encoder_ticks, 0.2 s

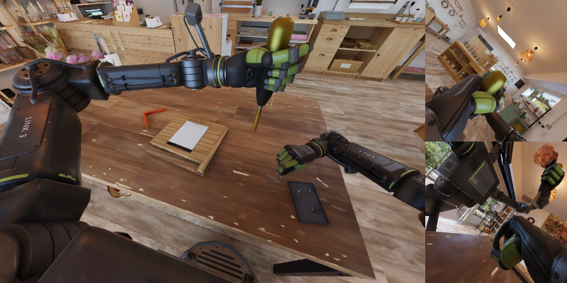R joints 74 38 -94 66 -15 96 71, 404 -117 105, -45 57 -69, -43 53 73, 0, tips 18 41 106, 19 53 108, 6 45 63, -10 43 56, -22 42 51. L joints 106 43 -96 109 29 33 161, 359 -43 451, -69 -72 8, -72 67 -18, 0, tips 36 -66 101, 19 -35 72, 6 -33 72, -9 -29 69, -20 -28 67. Torso joints 328. Base. Head 17 47. Camera 100 23 537, 65 20 -73, 29 -96 0
2895,2475,979,2800,1880,3140,2859,0,18,41,106,19,53,108,6,45,63,-10,43,56,-22,42,51,3255,2537,959,3284,2381,2425,3879,0,36,-66,101,19,-35,72,6,-33,72,-9,-29,69,-20,-28,67,328,0,0,2048,2239,2580

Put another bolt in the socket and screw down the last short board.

2873,2487,985,2818,1935,3096,2918,0,18,44,104,20,49,106,6,45,63,-10,42,56,-21,41,51,3261,2537,956,3283,2378,2426,3882,0,33,-72,97,21,-43,53,5,-44,54,-11,-42,49,-22,-39,48,328,0,0,2048,2239,2580
